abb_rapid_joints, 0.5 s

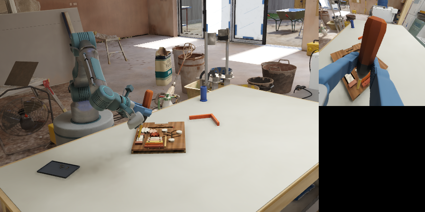R joints 22 38 82 54 92 63, 614 -15 196, -1 87 -48, 98 -8 -16, 33. Torso joints 16. Base. Camera 1688 -878 713, -71 62 -34, 67 74 -5
MoveAbsJ [21.6,38.5,82.0,54.0,92.0,63.4], vmax, fine, tool0;
g_MoveTo 33.3;
Set_torso [15.8];
Set_base [0.0,0.0,0.0];

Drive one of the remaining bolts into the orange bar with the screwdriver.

MoveAbsJ [16.4,48.1,70.6,60.8,103.4,55.0], vmax, fine, tool0;
g_MoveTo 19.5;
